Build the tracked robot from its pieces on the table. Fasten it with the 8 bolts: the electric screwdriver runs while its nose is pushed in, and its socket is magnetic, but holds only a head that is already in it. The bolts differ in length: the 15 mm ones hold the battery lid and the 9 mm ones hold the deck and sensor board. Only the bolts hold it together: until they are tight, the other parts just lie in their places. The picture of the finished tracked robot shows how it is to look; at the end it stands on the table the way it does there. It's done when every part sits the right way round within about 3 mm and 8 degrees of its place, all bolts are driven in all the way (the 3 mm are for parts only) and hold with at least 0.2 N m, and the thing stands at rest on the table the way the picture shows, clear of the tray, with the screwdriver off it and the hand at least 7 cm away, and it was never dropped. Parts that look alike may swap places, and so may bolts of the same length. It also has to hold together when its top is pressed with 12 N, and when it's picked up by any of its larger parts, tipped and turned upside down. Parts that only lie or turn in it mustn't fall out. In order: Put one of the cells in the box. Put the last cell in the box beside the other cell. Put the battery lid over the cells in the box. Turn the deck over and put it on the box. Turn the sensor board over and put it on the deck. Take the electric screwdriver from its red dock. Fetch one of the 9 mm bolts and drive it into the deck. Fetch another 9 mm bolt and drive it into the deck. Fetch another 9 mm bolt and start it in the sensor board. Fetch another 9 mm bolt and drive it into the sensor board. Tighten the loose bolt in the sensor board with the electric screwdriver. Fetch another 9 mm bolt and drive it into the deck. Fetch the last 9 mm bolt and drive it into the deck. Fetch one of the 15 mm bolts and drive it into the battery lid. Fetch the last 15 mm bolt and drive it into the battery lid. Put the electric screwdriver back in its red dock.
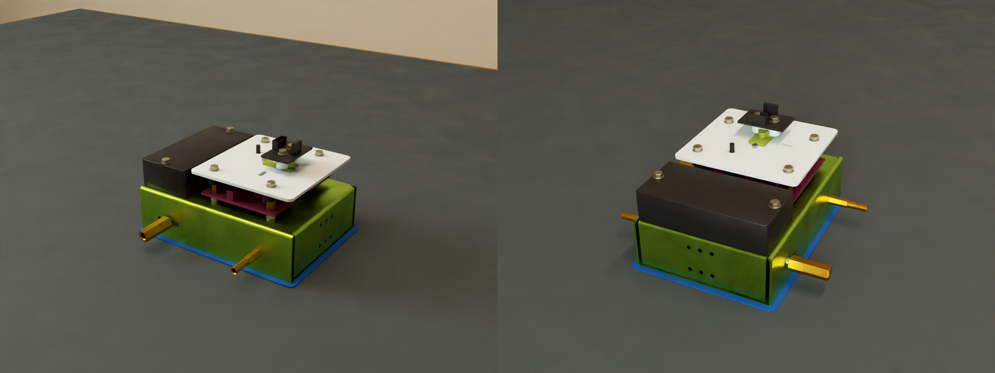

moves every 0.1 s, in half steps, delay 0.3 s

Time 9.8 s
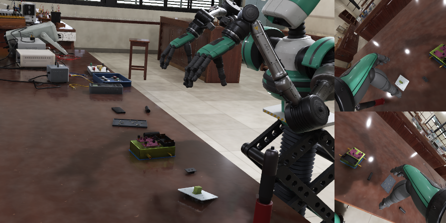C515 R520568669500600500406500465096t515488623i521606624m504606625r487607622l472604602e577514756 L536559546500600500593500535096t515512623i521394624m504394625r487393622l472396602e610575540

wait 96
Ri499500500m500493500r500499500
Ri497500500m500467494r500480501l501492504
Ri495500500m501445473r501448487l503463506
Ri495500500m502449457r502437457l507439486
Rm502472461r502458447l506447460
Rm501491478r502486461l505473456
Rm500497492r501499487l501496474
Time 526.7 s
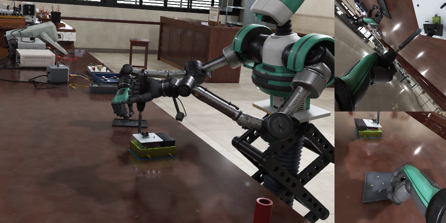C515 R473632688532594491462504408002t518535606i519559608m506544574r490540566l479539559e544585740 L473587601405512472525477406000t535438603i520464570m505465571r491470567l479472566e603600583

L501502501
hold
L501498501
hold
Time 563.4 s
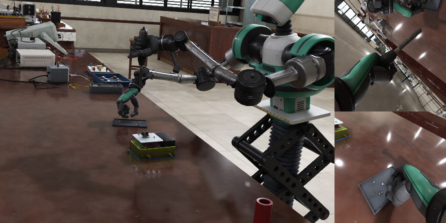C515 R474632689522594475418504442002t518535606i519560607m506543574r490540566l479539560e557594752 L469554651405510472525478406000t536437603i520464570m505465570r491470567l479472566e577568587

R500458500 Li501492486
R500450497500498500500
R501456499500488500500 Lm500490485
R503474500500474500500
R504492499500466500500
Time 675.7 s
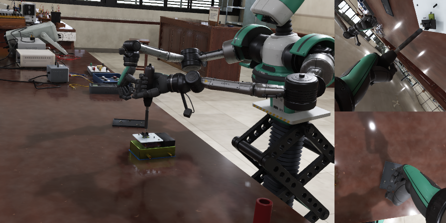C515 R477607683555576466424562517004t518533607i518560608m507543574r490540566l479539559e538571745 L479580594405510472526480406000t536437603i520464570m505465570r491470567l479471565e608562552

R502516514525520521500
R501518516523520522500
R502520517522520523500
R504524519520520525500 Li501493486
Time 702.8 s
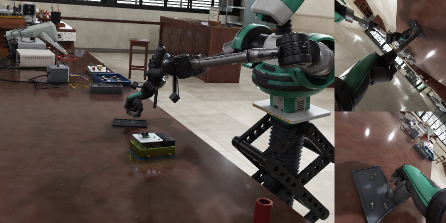C515 R476632695493600500431495573004t518533607i518560608m507543574r490540566l479539559e544577749 L488562615411507545455482413000t536437603i520464570m505465570r491470567l479471565e598530559

hold
hold
Li501493486r500490485
L501498501
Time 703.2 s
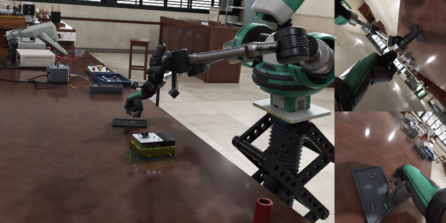C515 R476632695493600500431495573004t518533607i518560608m507543574r490540566l479539559e544578749 L488562615412510547452481414000t535437603i519464570m505465570r491470567l479471565e598529559

hold
hold
hold
Lr499490485
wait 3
Li502493486
Lm501490487
hold
hold
Lr498490485
Ll499488483
Li501493486m500490486
hold
Lm499490486
hold
hold
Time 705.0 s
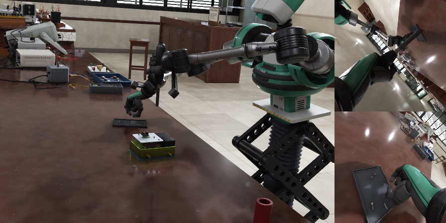C515 R476632695493600500431495573004t518533607i518560608m507543574r490540566l479539559e544578749 L488562615412510547452481414000t536437603i520464570m506465570r491470567l479471565e598529559

hold
Ll498488483
hold
Lr499490484
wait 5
Lm500490486
hold
hold
hold
hold
Li501493486
hold
Lr500490485
hold
hold
hold
Ll499488482
hold
Lr499490484
hold
hold
hold
hold
R499502499500496500500
R496504496500492500500
R493504495500490500500 Lr498490484l498488483
R494504497500490500500
R496506496500490500500
R497508497500492500500
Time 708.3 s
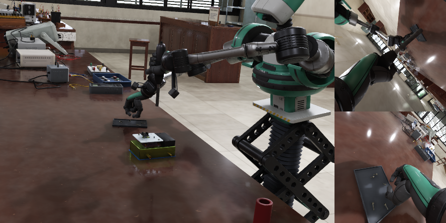C515 R475633695493600500429495570004t518533607i518560608m507543574r490540566l479539559e544578749 L488562615412510547452481414000t536437603i520464570m505465570r491470567l479471565e598529559

R497508497500494500500
R499508499500496500500
R499510499
R500510500499498501500
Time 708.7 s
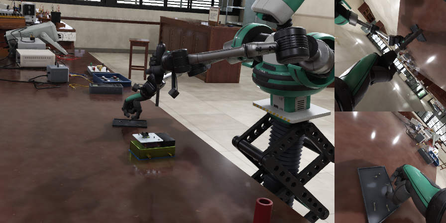C515 R474634694494600499424496565004t518533607i518560608m507543574r490540566l479539559e544578749 L488562615412510547452481414000t536437603i520464570m505465570r491470567l479471565e598529559

R501510499
R501508499 Lm500490485
R500508500 Lr499490485
R500508500
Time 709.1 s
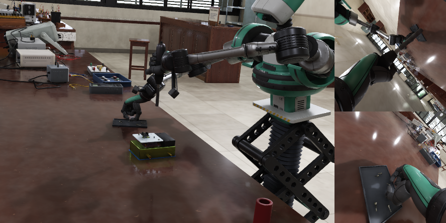C515 R474637694493600499423496564004t518533607i518560608m507543574r490540566l479539559e544579749 L488562615412510547452481414000t536437603i520464570m505465570r491470567l479471565e598529559

R501498501
Ri499501501
Ri499501501
hold
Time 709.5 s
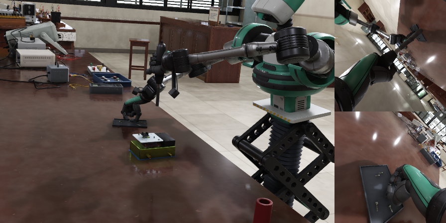C515 R474637694493600499423495564003t518534606i518560607m507543574r490540566l479539559e545579749 L488562615412510547452481414000t536437603i520464570m505465570r491470567l479471565e598529559

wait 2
R500500500i500501500
hold
R497500503500490500500i500502500 Lr500490484
R494500505500478500500
R493500507500470500500
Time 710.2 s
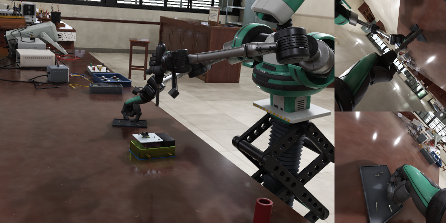C515 R474637694493600499423495564003t518534607i518560608m507543574r490540566l479539559e545579749 L488562615412510547452481414000t536437603i520464570m505465570r491470567l479471565e598529559

R496500504500470500500i499501501
R497500503500472500500
R497500503500472500500
R496500501499474499500 Lr499490484
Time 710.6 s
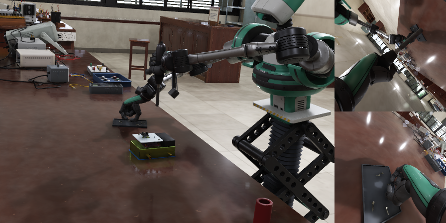C515 R473637694493600498414495550004t518534607i518561607m507543574r490540566l479539559e546577752 L488562615412510547452481414000t536437603i520464570m506465570r492470567l479471565e598529559

R496500501497476497500
R497500503497478497500 Ll499488482
R499498501499480499500
R499500501500484500500
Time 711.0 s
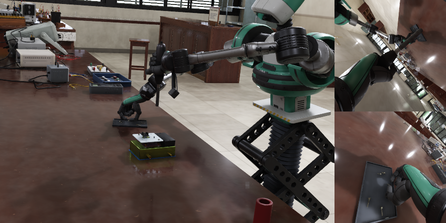C515 R472637694495600497405496532004t518533607i518561608m507543574r490540566l479539559e547575757 L488562615412510547452481414000t536437603i520464570m506465570r491470567l479471565e598529559

R497500500500486500500i500499500
Lm500490486r498490485
hold
Ll498488482
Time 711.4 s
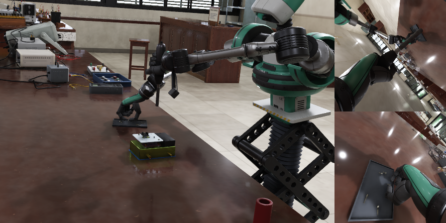C515 R471637695496600496402497519004t518533607i518562608m507543574r490540566l479539559e549574759 L488562615412510547452481414000t536437603i520464570m506465570r491470567l479471565e598529559

hold
hold
hold
Re526554492
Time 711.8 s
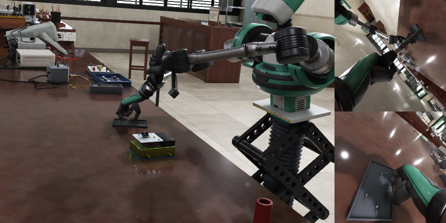C515 R471637695497600495401497517004t518533607i518561608m507543574r490540566l479539559e549574760 L488562615412510547452481414000t536437603i520464570m506465570r491470567l479471565e598529559

R501496501
R505492506
R504474502t500501500i500499500 Lr499490484
R507472505t500502499i500497499m500500499r500500499
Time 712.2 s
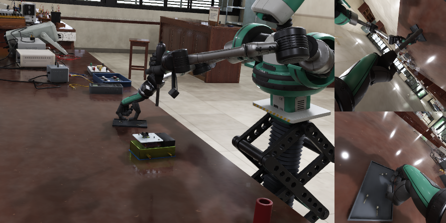C515 R471637694497600495401498517004t518533606i518561608m507543574r490540566l479539559e550577759 L488562615412510547452481414000t536437603i520464570m506465570r491470567l479471565e598529559

R505474509t500503498i501496498m500500497r500500497l500500497
R504484507500498500500l501500497
Rt500500501i500501501m499500501r500500501l500500501
R500498500l500500502
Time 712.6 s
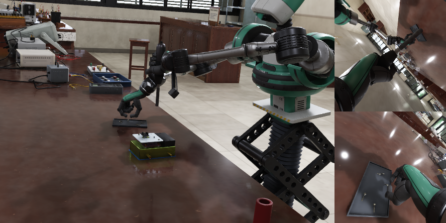C515 R472633695496600495402497517002t518535606i518559608m507543574r490540566l479539559e552579760 L488562615412510547452481414000t536437603i520464570m506465570r491470567l479471565e598529559

Rm500500502
Rl500500501
hold
hold
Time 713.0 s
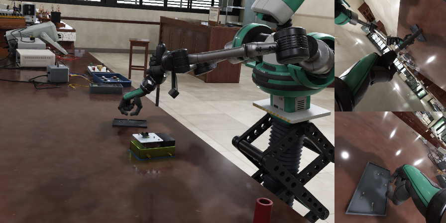C515 R472632696496600495401497516001t518535606i518559608m506543574r490540566l479539559e552578761 L488562615412510547452481414000t536437603i520464570m506465570r491470567l479471565e598529559

Ll499488483
Lr500490485
hold
hold
hold
hold
Ll498488483
Lr499490484
hold
hold
hold
hold
Lr498490485
hold
hold
hold
hold
Li500492486
hold
hold
hold
Lr499490484
Li501493486
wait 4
R501490501 Li501493486
R501474501
R500460500 Lr500490484
R499450499 Li502493486
R491462487500494500500 Ll499488482
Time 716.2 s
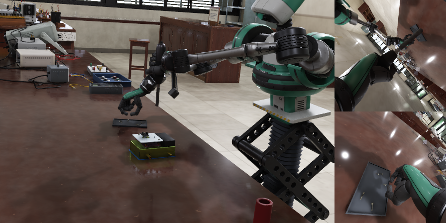C515 R472630696496600495401497516001t518535607i518559608m506543574r490540566l479539560e552577762 L488562615412510547452481414000t535437603i520464570m506465570r491470567l479471565e598529559

R474490466500484500500 Lm499490486
R465516456500480500500
R468530459500482500500
R478536474500486500500 Lr499490485
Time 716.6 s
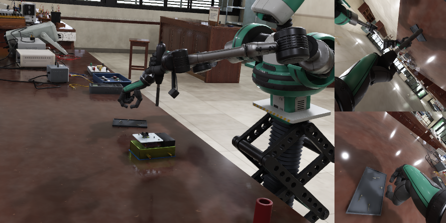C515 R471622694496600495401497513001t518535607i518559608m506543574r490540566l479539560e550576760 L488562615412510547452481414000t536437603i520464570m506465570r492470567l479471565e598529559

R490536490
R497528500 Li501493486m500490486
R501514501
hold
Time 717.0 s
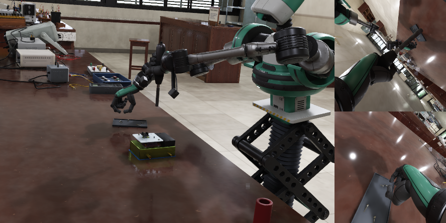C515 R464629687498600495400498501001t518535607i518559608m506543574r490540566l479539560e548580753 L488562615412510547452481414000t536437603i520464570m505465570r491470567l479471565e598529559

hold
Lr498490484
hold
hold
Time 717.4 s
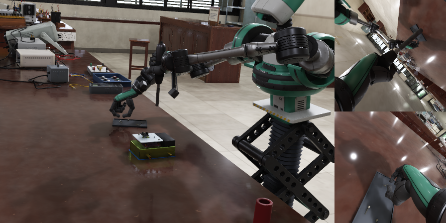C515 R465632687497600495400497501001t518535607i518559608m506543574r490540566l479539560e548580753 L488562615412510547452481414000t536437603i520464570m505465570r491470567l479471565e598529559

Ll498488483
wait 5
Lr499490485
hold
hold
hold
hold
Lm500490486
hold
hold
R501500499
R502504496
R502508493 Lr500490484
R503508492
R505508493499498501500
R503508494
R503510497 Ll499488482
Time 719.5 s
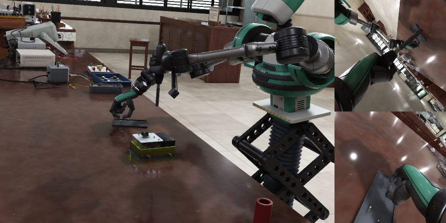C515 R465633686498600495400498501001t518535607i518559608m506543574r490540566l479539560e548581752 L488562615412510547452481414000t536437603i520464570m505465570r491470567l479471565e598529559

R503510497
R501510499 Lr499490484
R499510499
R500510500
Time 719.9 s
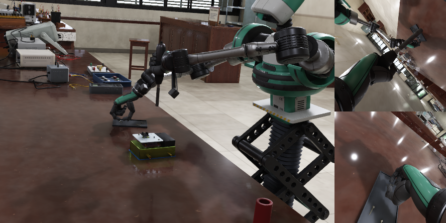C515 R465635685497600494400497500001t518535607i518559608m506543574r490540566l479539560e548582752 L488562615412510547452481414000t536437603i520464570m505465570r492470567l479471565e598529559

R501510501e499496499
R501510501 Li500493486
R501498501
Rt500499500 Lr498490485
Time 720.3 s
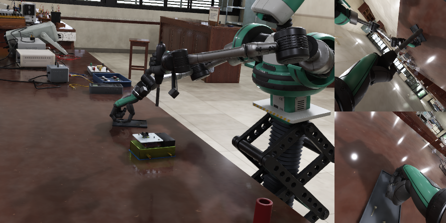C515 R465637684497600494400497500001t518535606i518559608m506543574r490540566l479539560e548582751 L488562615412510547452481414000t536437603i520464570m505465570r491470567l479471565e598529559

hold
Ll498488483
Li501493486
hold
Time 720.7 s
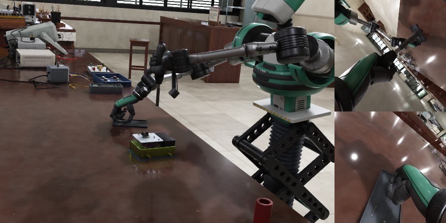C515 R465638685497600494400497500001t518535606i518559608m506543574r490540566l479539560e548582752 L488562615412510547452481414000t535437603i519464570m505465570r491470567l479471565e598529559

hold
R500500500i500499499
R499500501t500503499i500497498m500500499r500500499l500500498
R497502500i500496498m500500497r500500497l501500497 Lr499490484
R500502500
R501502499m500500497r500500497l501500497 Li502493486
R500498500t500501500m500500497r500500497
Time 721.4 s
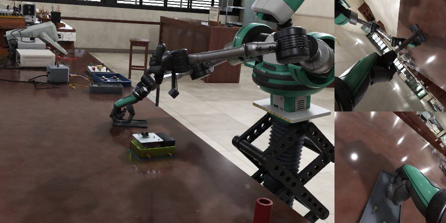C515 R465638685497600494400497500001t518535606i518558607m506543574r490540566l479539559e548582751 L488562615412510547452481414000t535437603i519464570m505465570r491470567l479471565e598529559

Rm500500497l500500498
Rt500501500i500499500m500500497r500501498l500501498
Rm500501498
Rt500501500r500501499l500501499 Lr499490484
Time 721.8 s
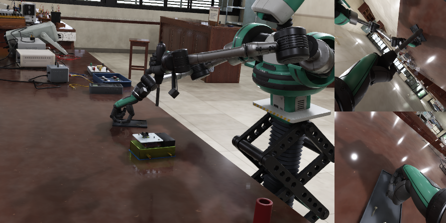C515 R465638684497600494400497500000t518538605i519555606m507543569r490540561l479539555e548582751 L488562615412510547452481414000t536437603i520464570m505465570r491470567l479471565e598529559

Rt500498502i500503502m500498505r500498503l500498503
hold
R500502500t500498501
Ri499501500m499502504r500500502l500500502
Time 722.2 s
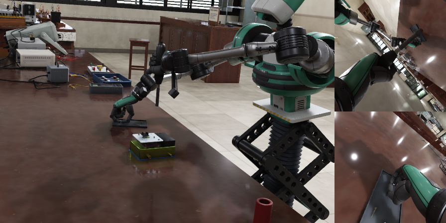C515 R465638684497600494400497500000t518539605i519554606m507544567r490541560l479540554e548582751 L488562615412510547452481414000t536437603i520464570m505465570r491470567l479471565e598529559

R503504500 Li501493486
Rm500501501
Rm500500501r500501501l500500501 Ll499488482
Rt500503501i500496501r499501502l500501502
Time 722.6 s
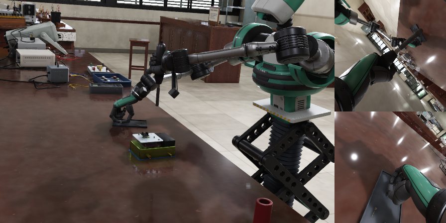C515 R465638684497600494400497500000t518537606i519557608m506542572r491539563l479538557e548582751 L488562615412510547452481414000t536437603i520464570m505465570r491470567l479471565e598529559

hold
Rt500504501i501496501
Rt500504500i501496500
Rt500500499i500498499m500501499r500500499l500500499 Lr500490485
Rt500501498i500497498m500500497r500500497l500500497
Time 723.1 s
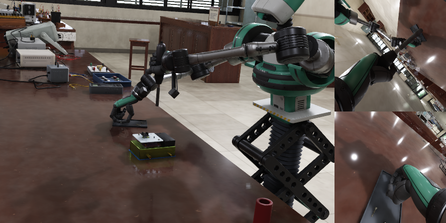C515 R465638684497600494400497500000t518539606i519555608m506543574r490540566l479539560e548582751 L488562615412510547452481414000t536437603i520464570m505465570r491470567l479471565e598529559

Rl501500497
Rt501503499m500500497r500500497
R501502501m500500497r500500497l501501498 Ll498488483
Rm500500497l500500498
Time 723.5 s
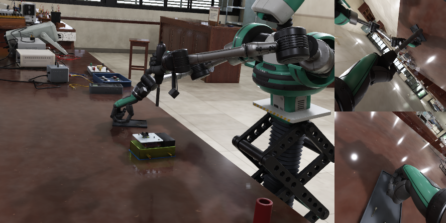C515 R465638684497600494400497500000t517540606i519553607m506543572r490540564l478539558e548582751 L488562615412510547452481414000t536437603i520464570m505465570r492470567l479471565e598529559

Rm500500497r500501498l500500498 Lr499490484
Rm500500497r500501498l500501498
R501498501m500501498
R501494501r500501499
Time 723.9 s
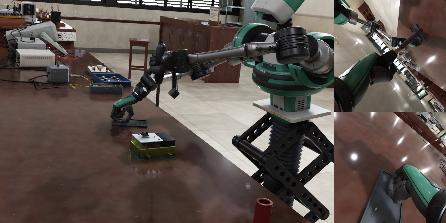C515 R465638684497600494400497500000t518540606i519553607m506543569r490540561l479540555e548582751 L488562615412510547452481414000t536437603i520464570m505465570r492470567l479471565e598529559

R501488501t500502499
R501482499 Lr498490485
R501480499m500500501
R500480500
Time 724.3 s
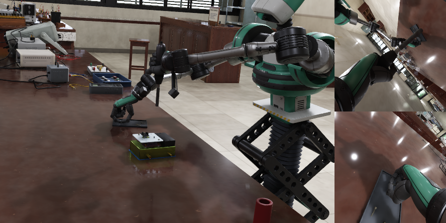C515 R465637684497600494400497500000t518541606i519553608m506544566r490541560l478541554e548582751 L488562615412510547452481414000t536437603i520464570m505465570r491470567l479471565e598529559

R501486501l500499501
R501494501
hold
hold
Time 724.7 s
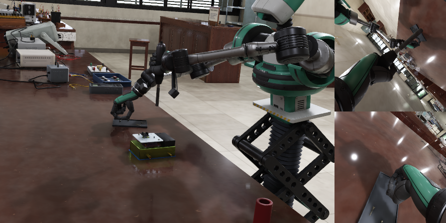C515 R465633684497600494400497500000t518541606i519553608m506544567r490541559l478541554e548581752 L488562615412510547452481414000t536437603i520464570m505465570r491470567l479471565e598529559

hold
hold
Lr499490484
hold
hold
hold
Ll499488483
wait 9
Lr500490485
hold
hold
hold
Li500493486
Lr499490484l498488483
R500494500
R500480500i500498499r500500501
R503466500501498501500m500500501 Lm501490486
R514460495504494504500t500501499 Li501493486
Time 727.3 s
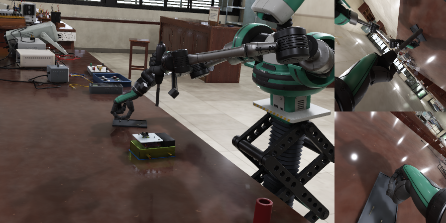C515 R465633684497600494400497500000t518541606i519553608m506544567r490541560l478540555e548581752 L488562615412510547452481414000t535437603i519464570m505465570r491470567l479471565e598529559

R529462490505490509500r500500501l501500501
R546472485508484514500m500500501 Lm500490486
R557484482511480517500
R562490478511478517500m500500501 Lr498490485
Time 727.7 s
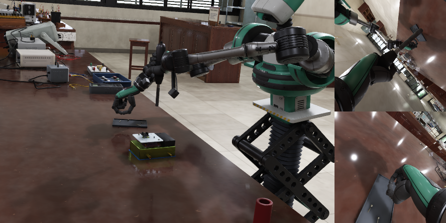C515 R467625683494600496400494496000t518540606i519553608m506544568r490541561l478540555e548579754 L488562615412510547452481414000t535437603i520464570m506465570r491470567l479471565e598529559

R559488475511476517500
R555488474512476519500m500500501r500500501
R549488474512478519500
R545490472511478517500e504496507
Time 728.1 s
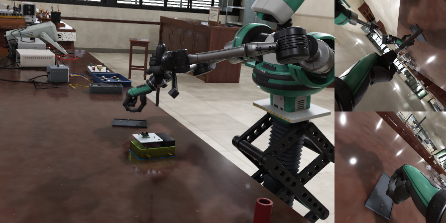C515 R478623680482598501403483482000t518540606i519553608m506544569r490541561l479540556e551578759 L488562615412510547452481414000t535437603i520464570m506465570r491470567l479471565e598529559

R539488472509478519500 Li502493486
R537488469509478519500
R535490467512476519500 Lm499490486
R532490467512476519500 Lr499490484
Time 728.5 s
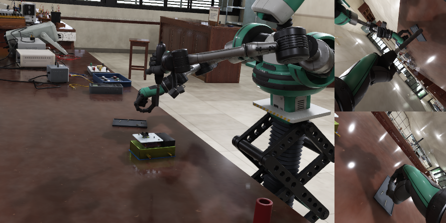C515 R488620673466594506412471462000t518540606i519553608m507544569r490541562l479540556e553578762 L488562615412510547452481414000t535437603i520464570m506465570r491470567l479471565e598529559

R528492469511478517500
R528490469509478519500
R527488467511478520500
R525490466512478519500 Li501493486m500490486
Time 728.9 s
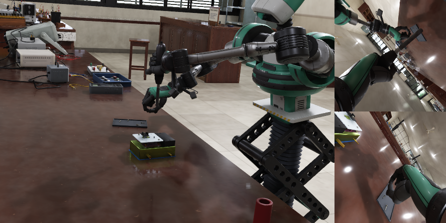C515 R494618667454589507423464447000t518540606i519553608m507544569r490541562l479540556e553579761 L488562615412510547452481414000t536437603i520464570m505465570r491470567l479471565e598529559

R523492465511476517500
R523492465509476519500
R524490467509478519500
R524490467512478519500e492500491
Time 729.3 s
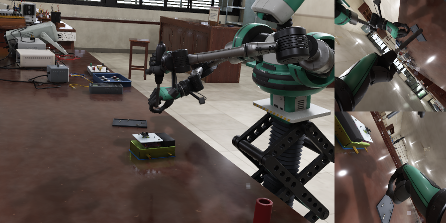C515 R498616660441581505438459433000t518540606i519553608m507544569r490541562l479540556e553581760 L488562615412510547452481414000t536437603i520464570m505465570r491470567l479471565e598529559

R521490467512478519500
R520490468509476519500t500501500 Ll499488482
R520490468509476519500
R520488468511478520500
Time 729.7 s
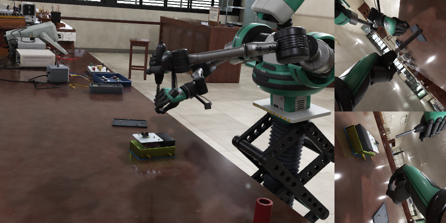C515 R503613652429570500459458419000t518540606i519553608m507544569r490541562l479540556e552582757 L488562615412510547452481414000t536437603i520464570m505465570r491470567l479471565e598529559

R520490468512478519500
R518490467511478517500
R517490465511476517500 Lr500490485
R516490464511476520500
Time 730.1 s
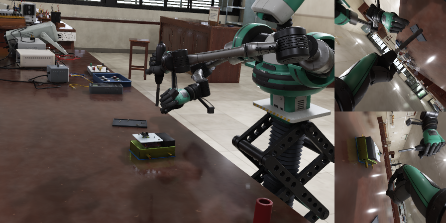C515 R506611645421561493476460411000t518540606i519553608m507544569r490541562l479540556e551582756 L488562615412510547452481414000t536437603i520464570m505465570r491470567l479471565e598529559

R516490464511476520500
R514490465509478519500e484490485
R510488464509478519500
R507490463511476517500 Ll498488483
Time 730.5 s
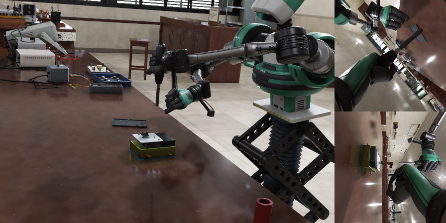C515 R509609637415551484497466406000t518540606i519553608m507544569r490541562l479540556e550582753 L488562615412510547452481414000t536437603i520464570m505465570r492470567l479471565e598529559

R506490462511476517500 Lr499490484
R500490462512478519500
R494488459512478519500
R490488457509476519500
